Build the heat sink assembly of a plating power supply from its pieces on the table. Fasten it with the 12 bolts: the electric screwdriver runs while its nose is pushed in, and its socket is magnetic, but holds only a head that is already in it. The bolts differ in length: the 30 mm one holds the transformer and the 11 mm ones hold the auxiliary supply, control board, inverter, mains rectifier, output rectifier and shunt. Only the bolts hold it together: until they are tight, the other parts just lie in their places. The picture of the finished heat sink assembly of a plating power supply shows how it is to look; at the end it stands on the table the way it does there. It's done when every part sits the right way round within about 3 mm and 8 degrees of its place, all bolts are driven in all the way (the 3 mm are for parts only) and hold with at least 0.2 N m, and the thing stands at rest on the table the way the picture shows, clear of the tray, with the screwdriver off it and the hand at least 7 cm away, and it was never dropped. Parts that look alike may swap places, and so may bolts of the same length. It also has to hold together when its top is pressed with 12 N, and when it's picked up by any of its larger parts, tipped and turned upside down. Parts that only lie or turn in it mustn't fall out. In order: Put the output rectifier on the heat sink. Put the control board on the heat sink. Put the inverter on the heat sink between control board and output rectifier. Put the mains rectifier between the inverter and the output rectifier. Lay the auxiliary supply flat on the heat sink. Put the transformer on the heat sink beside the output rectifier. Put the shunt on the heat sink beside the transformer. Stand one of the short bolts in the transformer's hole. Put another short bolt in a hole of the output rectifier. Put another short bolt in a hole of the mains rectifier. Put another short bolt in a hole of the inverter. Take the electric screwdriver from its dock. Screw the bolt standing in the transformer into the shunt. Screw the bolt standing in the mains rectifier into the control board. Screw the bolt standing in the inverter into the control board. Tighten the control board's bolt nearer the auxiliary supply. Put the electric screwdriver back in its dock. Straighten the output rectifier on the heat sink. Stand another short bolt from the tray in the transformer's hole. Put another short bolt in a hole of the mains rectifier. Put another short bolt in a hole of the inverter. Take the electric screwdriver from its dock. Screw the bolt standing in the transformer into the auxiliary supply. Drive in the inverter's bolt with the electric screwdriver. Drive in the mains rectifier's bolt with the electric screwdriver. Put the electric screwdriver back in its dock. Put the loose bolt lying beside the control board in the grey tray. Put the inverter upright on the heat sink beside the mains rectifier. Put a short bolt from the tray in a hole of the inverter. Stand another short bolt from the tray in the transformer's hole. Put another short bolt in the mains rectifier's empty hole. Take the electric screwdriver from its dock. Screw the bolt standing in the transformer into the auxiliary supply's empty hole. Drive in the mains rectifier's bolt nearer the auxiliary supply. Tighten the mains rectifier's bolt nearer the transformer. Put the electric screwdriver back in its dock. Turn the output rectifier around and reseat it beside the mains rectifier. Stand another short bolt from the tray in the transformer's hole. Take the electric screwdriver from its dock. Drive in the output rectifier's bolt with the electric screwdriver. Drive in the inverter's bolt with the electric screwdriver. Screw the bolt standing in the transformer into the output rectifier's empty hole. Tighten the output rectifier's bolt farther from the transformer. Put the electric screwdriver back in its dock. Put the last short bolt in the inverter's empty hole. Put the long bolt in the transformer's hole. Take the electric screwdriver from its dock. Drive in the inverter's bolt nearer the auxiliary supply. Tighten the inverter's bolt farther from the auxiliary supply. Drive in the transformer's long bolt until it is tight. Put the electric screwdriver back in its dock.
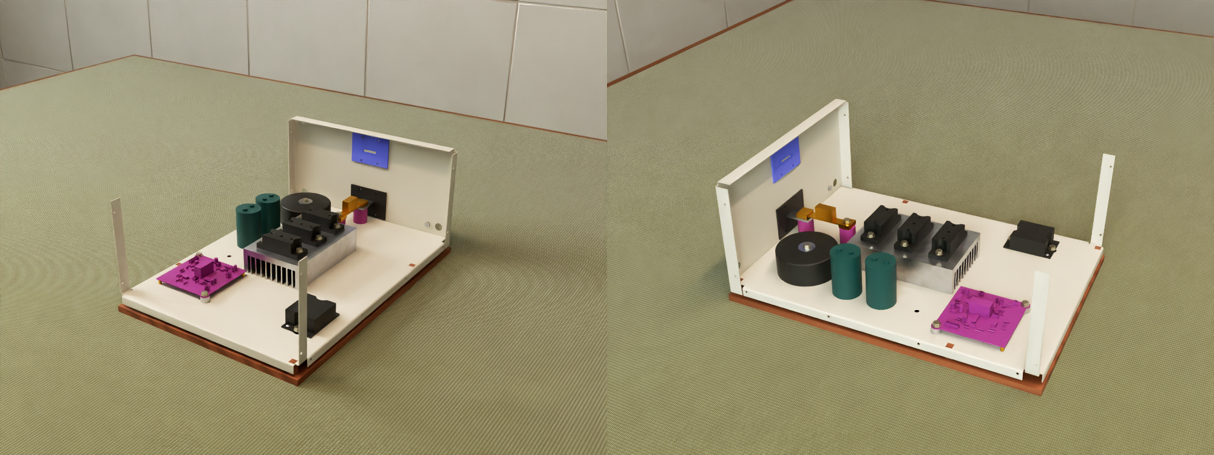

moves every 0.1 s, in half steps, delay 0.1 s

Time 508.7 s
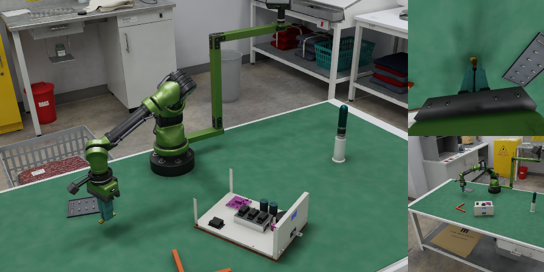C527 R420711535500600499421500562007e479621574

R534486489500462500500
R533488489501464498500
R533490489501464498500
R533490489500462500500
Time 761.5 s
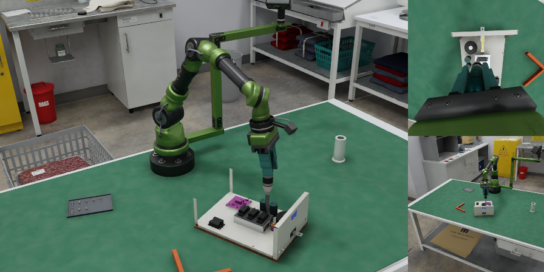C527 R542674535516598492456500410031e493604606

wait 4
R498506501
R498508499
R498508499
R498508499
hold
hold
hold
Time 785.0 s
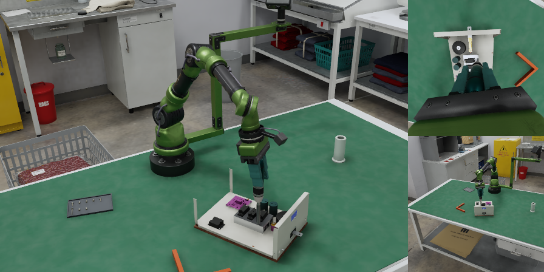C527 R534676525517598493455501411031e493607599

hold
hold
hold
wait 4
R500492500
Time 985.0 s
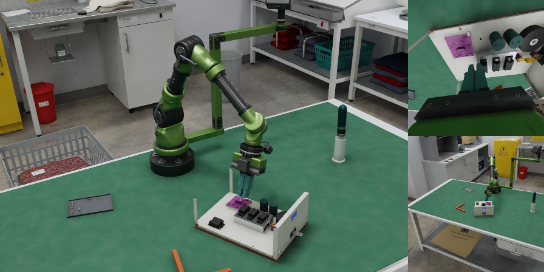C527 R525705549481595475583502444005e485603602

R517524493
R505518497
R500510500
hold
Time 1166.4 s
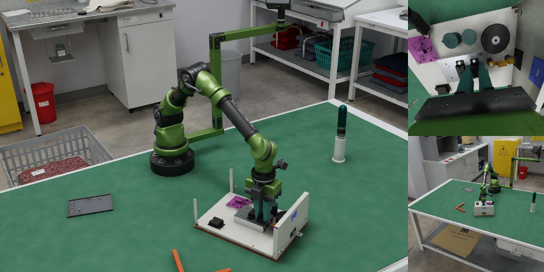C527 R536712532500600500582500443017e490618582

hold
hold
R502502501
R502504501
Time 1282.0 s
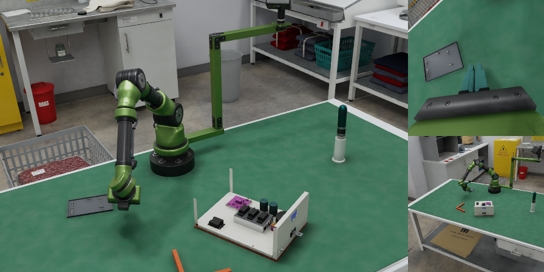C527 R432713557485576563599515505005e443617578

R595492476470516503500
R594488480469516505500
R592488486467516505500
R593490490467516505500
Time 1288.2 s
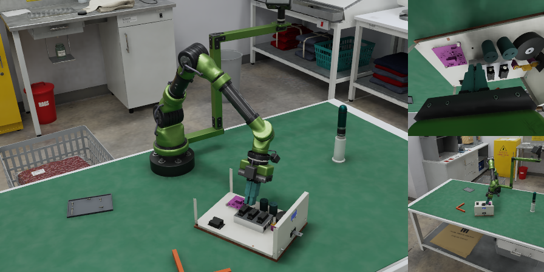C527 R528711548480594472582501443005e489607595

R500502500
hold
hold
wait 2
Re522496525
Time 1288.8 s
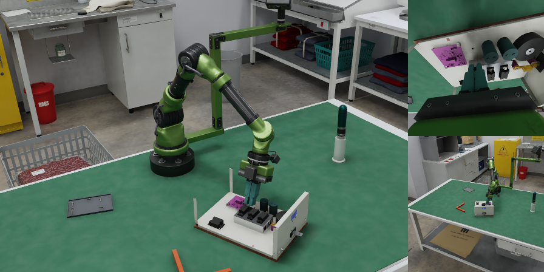C527 R528711548480594472582501443005e489607595

R500500500500500500509
hold
R500500500
hold
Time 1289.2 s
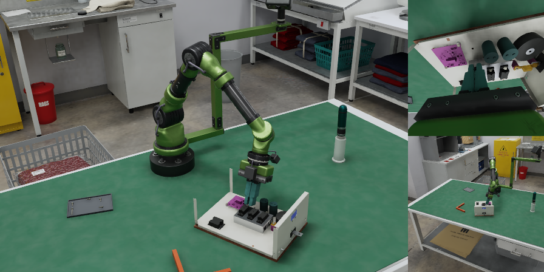C527 R528712548479594472582501443006e492607598

hold
R502502501500500500509
hold
R501500502
R501500502
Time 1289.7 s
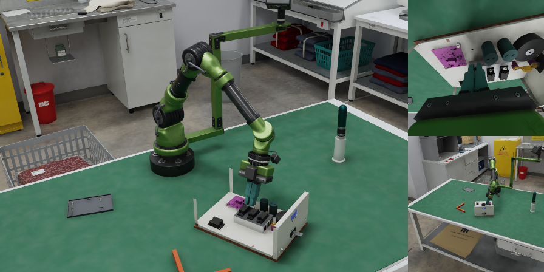C527 R528712548479594472582501443005e492607598

hold
hold
hold
hold
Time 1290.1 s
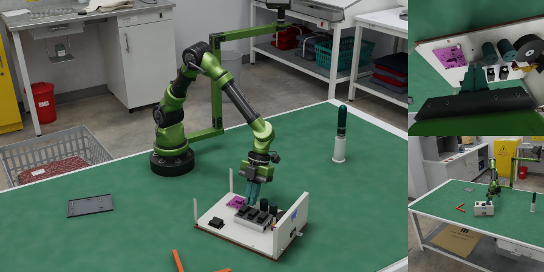C527 R528712549480594472582501443005e492607598

hold
hold
hold
hold
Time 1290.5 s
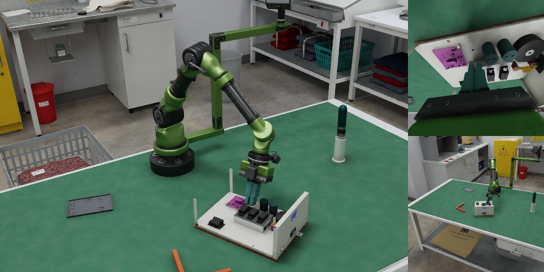C527 R528712549479594472582501443005e492607598

hold
hold
hold
hold
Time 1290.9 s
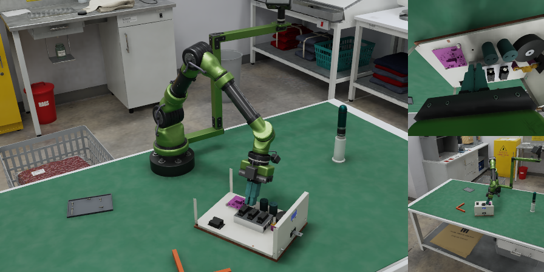C527 R528712549479594472582501443005e492607598

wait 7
R500500500500500500515
R500500500500500500510
hold
hold
hold
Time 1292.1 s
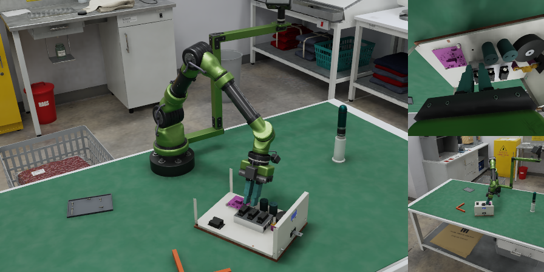C527 R528712549480594472582501443015e492607598

hold
R500498500
R500492500
R500486500
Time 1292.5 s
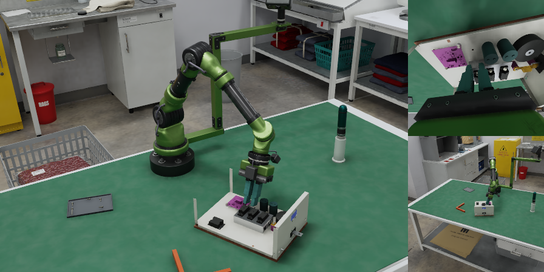C527 R528712549479594472582501443015e492607598

R500480500
R496478501502500501500
R487482502506496502500
R476486503510490503500
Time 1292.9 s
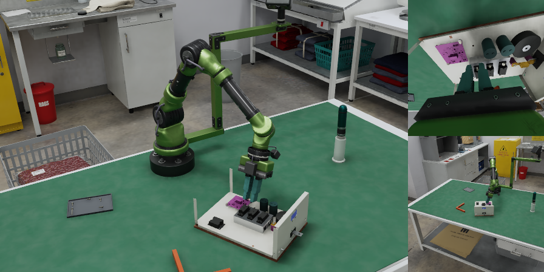C527 R528707549479594472582501443015e490605600

R460492507515484507500
R448496512520480510500
R440494511522478511500
R436494510524476511500
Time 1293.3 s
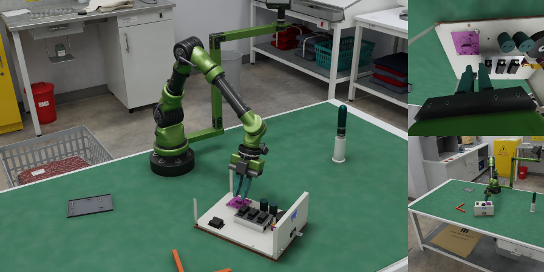C527 R519706551477596481588512455015e485603600

R436494510526476510500
R436494512526476510504
R434494511524476511500
R429494506524476511500
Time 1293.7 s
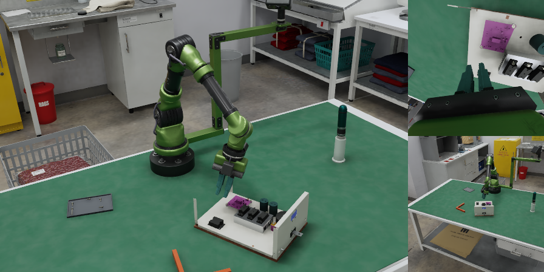C527 R505704553473596494593525475016e479601600

R421494497526474512500
R415494491526474512500
R408494485524476511500
R407496483524476511500
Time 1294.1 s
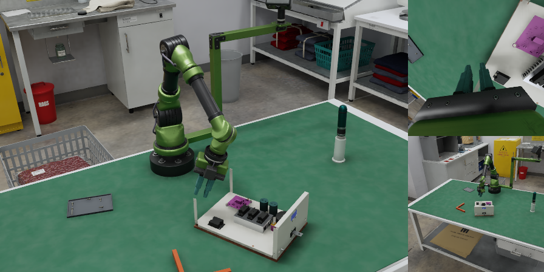C527 R488703552465593506594535498019e474601599

R415496485524476511500
R424496488526474512505
R433496492526474512500
R439496496524476511500
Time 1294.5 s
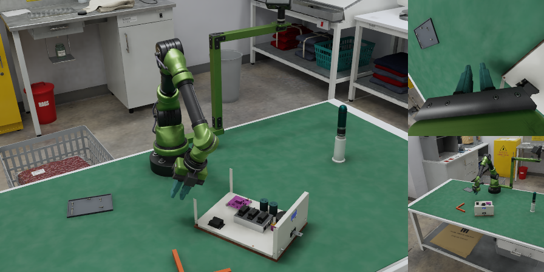C527 R470702549456588515589541522019e471602595

R440498499524476511500
R437498500524476511500
R435498501524476511500
R436496506524476509500
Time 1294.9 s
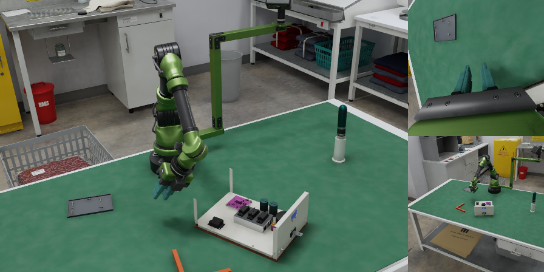C527 R456701549446581521579542544024e469604592

R435498508524476509500e484506489
R435500508524474511500
R439502509524474511500
R440504511524476511500
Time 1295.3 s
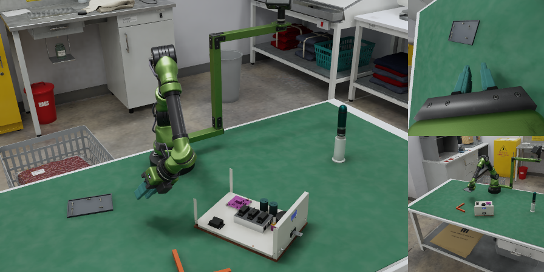C527 R442701550436573524566537565024e467605590

R440506513526476512500
R439506515526476512500
R442510520524476511500
R441514522524476511500
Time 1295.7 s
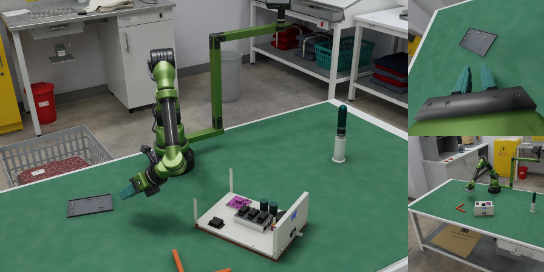C527 R429702553426562524550528582024e466606588

R445516523524474509500
R446518526524474509500
R448520528524476511500
R451524531524476511500
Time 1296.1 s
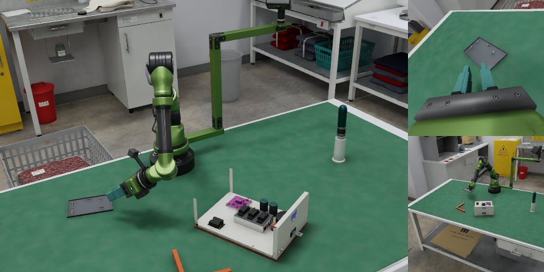C527 R417706558417552520532515594024e465608585

R457526531522478509500
R465530527519482508500
R475534520513486506500
R486532512507492504500
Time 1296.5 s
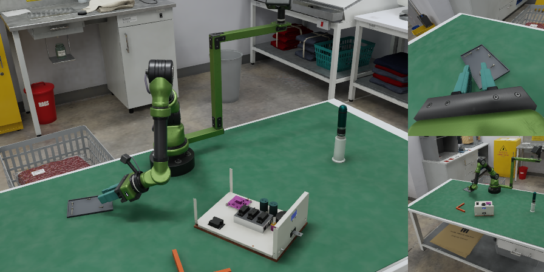C527 R409712564411544514517502599024e465612580

R494524507e493518481
R499514502
R500506500
hold
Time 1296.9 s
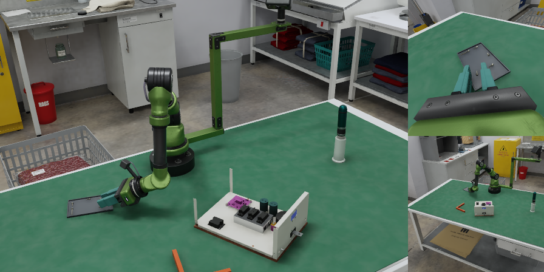C527 R407717566410542513515500599024e464617575

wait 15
R500500500500500500495
hold
hold
hold
R500500500500500500495
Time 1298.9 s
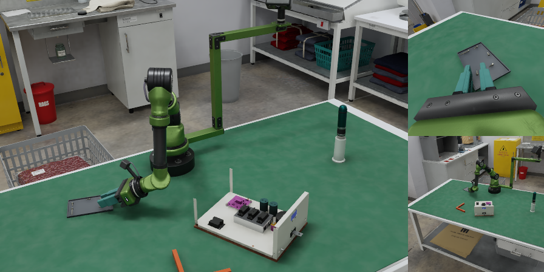C527 R407717566410542513515500599019e464617575

hold
R500500500500500500495
hold
hold
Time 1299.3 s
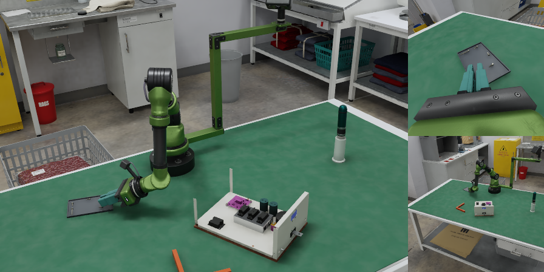C527 R407717566410542513515500599009e464617575

hold
R500502500
R496508499
R494512500
R494512500501500498500
R498508501
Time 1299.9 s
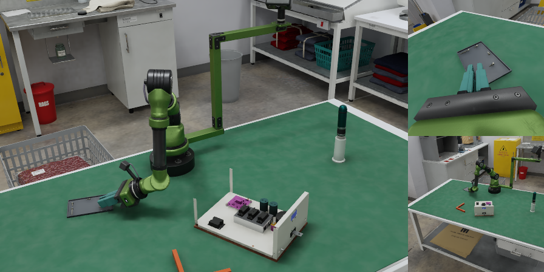C527 R407718566410542513515500599009e464618574

hold
hold
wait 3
R498502499
R499502498
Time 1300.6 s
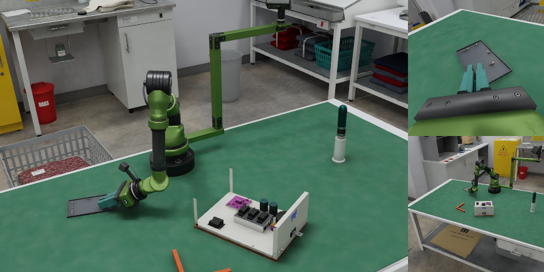C527 R407719566411543513515500599009e463619574

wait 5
R500500500500500500497
hold
hold
hold
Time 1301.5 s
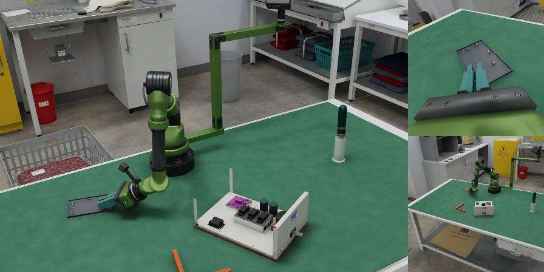C527 R406719565411543513515500599009e463619573

hold
hold
hold
R500500500500500500508
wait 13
R500498500500500500506
R500492500
R500486500
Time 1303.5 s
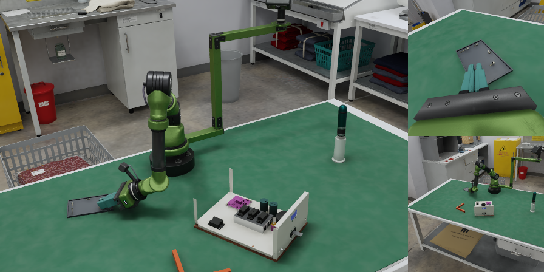C527 R406719565411543513515500599005e463619573

R502480501
R507476496499500498500
R519474487498502493500
R532470476495504488500
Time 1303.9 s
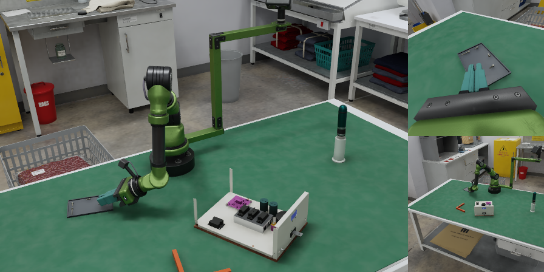C527 R407715565411544513515500599005e463615577

R550462465493506481500
R567458458490508476500
R578460457490508472500
R583466460488508469500
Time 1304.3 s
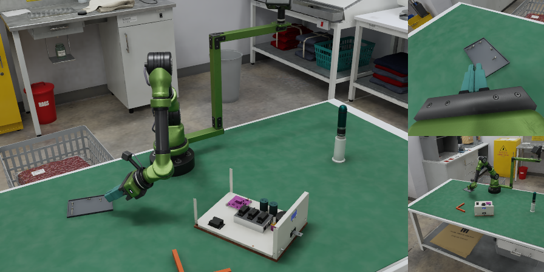C527 R417707558418556514519503598005e464607586

R589472466486510469500
R596478472486510469500
R603486479487510467500
R608492482487510467500
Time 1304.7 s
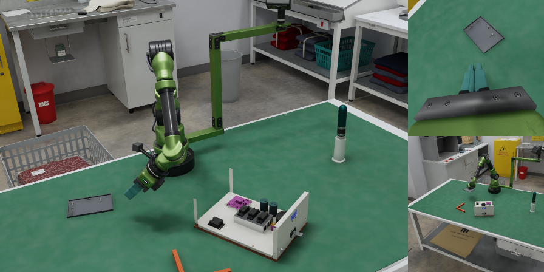C527 R436701551434574513526507596005e464602595

R610498487487510467500
R609502491488508469500
R608506495489508474500
R607506497490508476500
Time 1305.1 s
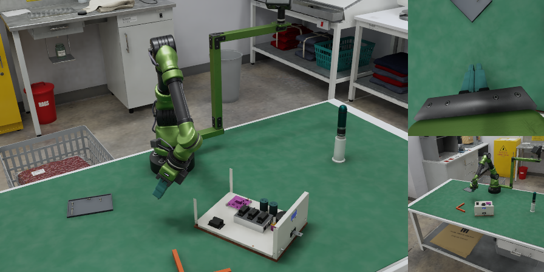C527 R460700548454588509535509593005e466600599

R605506498493506481500e509504492
R606504501494504484500
R607502499493504483500
R609502497491506481500
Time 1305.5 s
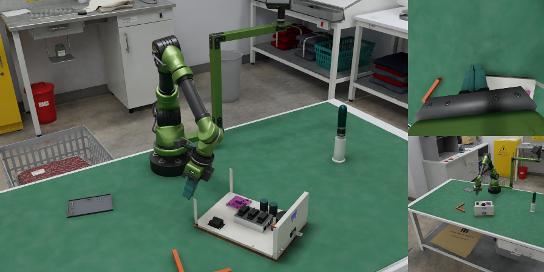C527 R483701548467594505540509591005e469601597

R608504495492506477500
R605504490491506474500
R603506483489508474500
R604508479489508474500
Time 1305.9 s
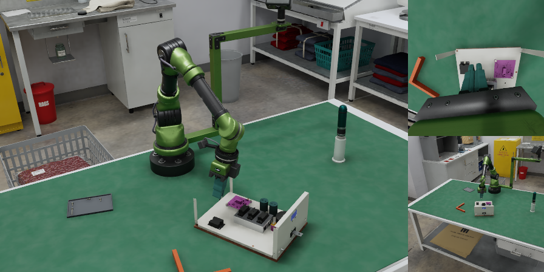C527 R506702547483599500545508589005e473603595

R605510477490508472500
R605510477488508471500
R603508477488508471500
R601506476489506474500
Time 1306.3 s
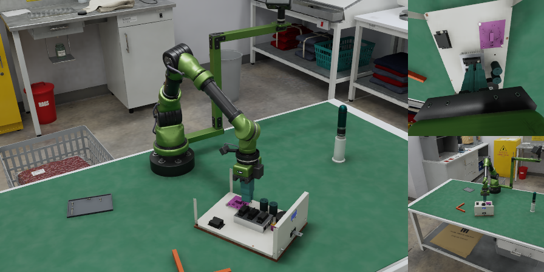C527 R528704542502600493552505585005e478606590

R592508478490506476500
R576512483490506478500
R551520490492504485500
R527526494497502491500
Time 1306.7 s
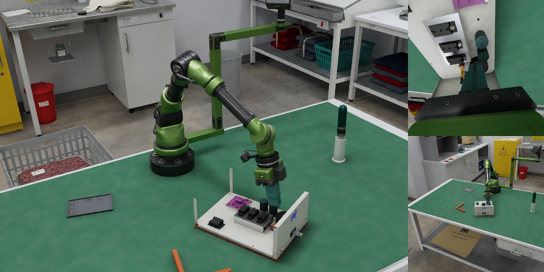C527 R548706538519597485557501582005e484611586

R510524495
R499516496
hold
hold
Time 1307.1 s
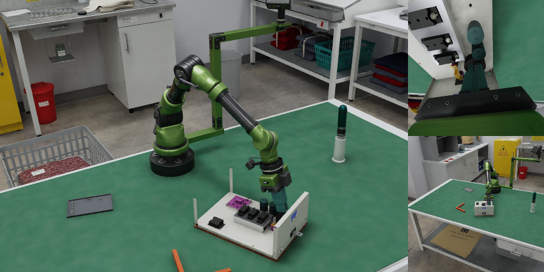C527 R552710537523596484557500582005e486613584

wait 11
R498502499
R496504499
R496504499
hold
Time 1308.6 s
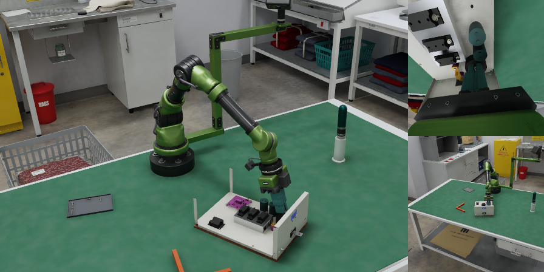C527 R551711537523596484557500582005e485613584

hold
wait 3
R501502498
hold
R500504500
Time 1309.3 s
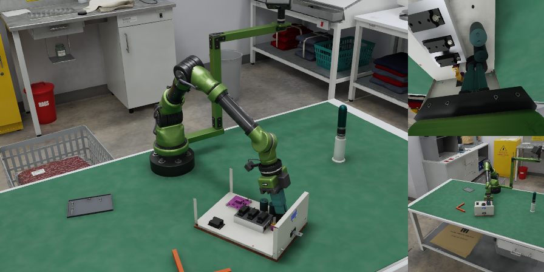C527 R551711536523596484558500582005e485614584

hold
R500504500
hold
R500502500
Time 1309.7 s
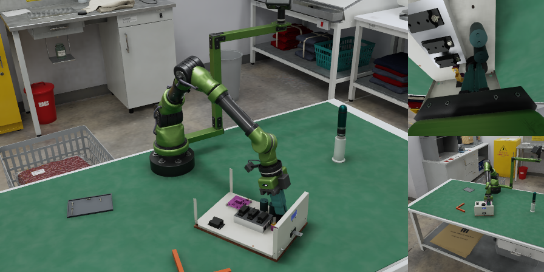C527 R551712536523596484558500582005e486614584

hold
hold
hold
hold
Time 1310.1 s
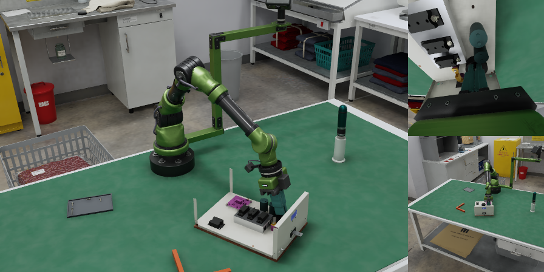C527 R551712537523596484558500582005e486614584

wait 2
R500502500
R500504500
hold
R500502500
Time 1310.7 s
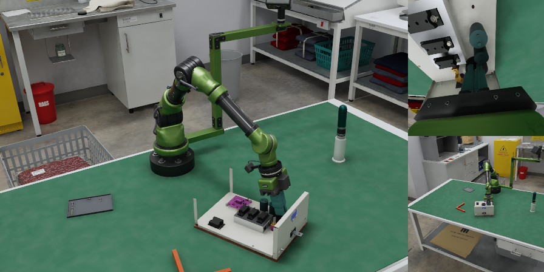C527 R551713537523596484558500582005e486614584

R500502500
hold
hold
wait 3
Re512496510
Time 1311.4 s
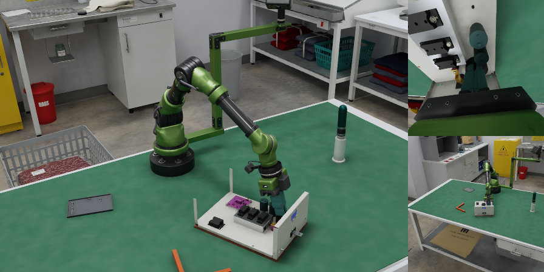C527 R551713537523596484558500582005e486614583

R500500500500500500509
R502500501
hold
R502502501
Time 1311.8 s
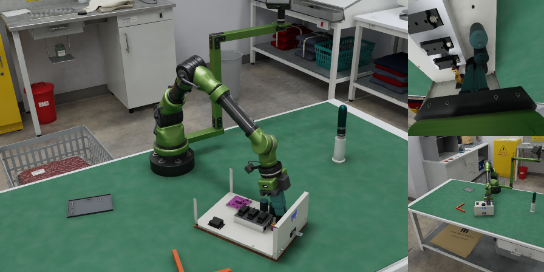C527 R551713536523596484558500582005e487614585

hold
hold
hold
R500500500500500500509
hold
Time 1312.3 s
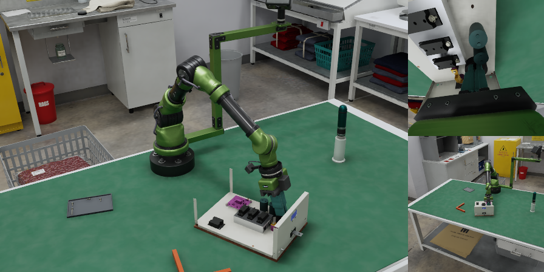C527 R551713537523596484558500582005e488614585

hold
hold
hold
hold
